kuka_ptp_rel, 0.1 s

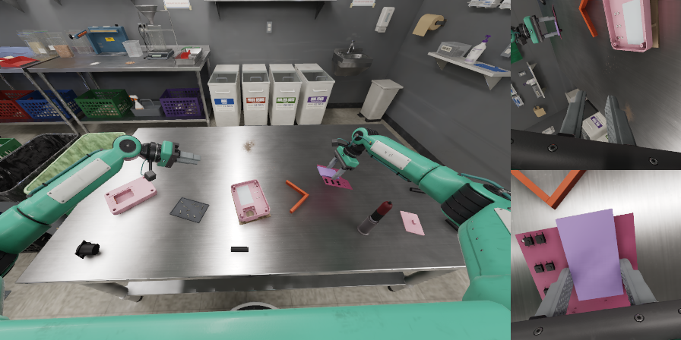R joints 64 47 -70 64 -86 79 -81, 694 -384 102, -1 34 -94, 100 4 0, 56. L joints 47 55 -48 101 108 -52 17, 629 206 258, 28 -81 -51, 27 58 -77, 24. Torso joints 668. Base. Camera 136 -3 701, 70 -2 -72, -3 -100 0

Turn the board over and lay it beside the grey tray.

R: PTP_REL {A1 -0.32, A2 -0.97, A3 0.81, A4 0.54, A5 1.99, A6 0.44, A7 2.96}
R: GRIP(44.2)
L: PTP_REL {A1 -4.85, A2 -3.38, A3 4.19, A4 -2.49, A5 5.93, A6 0.85, A7 -9.36}
